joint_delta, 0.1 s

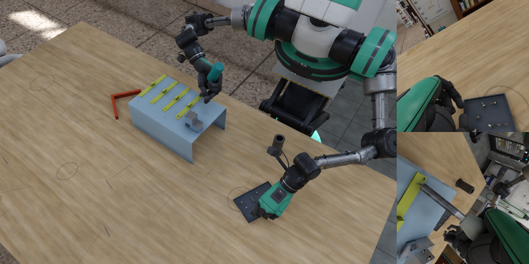R joints 43 66 -12 119 112 -68 -128, 512 -181 219, 79 46 -40, -60 70 -38, 0, tips 16 50 120, 24 46 124, 5 37 119, -10 39 73, -22 38 71. L joints 63 33 -43 86 46 -68 33, 666 140 45, -2 -23 -97, -100 9 0, 2, tips 17 -35 106, 18 -60 108, 6 -44 74, -10 -40 66, -21 -39 60. Torso joints 156. Base. Camera 1146 260 1013, -50 -38 -78, -60 80 -1

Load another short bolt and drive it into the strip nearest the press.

R501498500498501500501500t514528482i490476485m499494496r500501492l501502489 L500500500501500499500499t500500500i500501500m500500500r500500500l500500500 B500500500
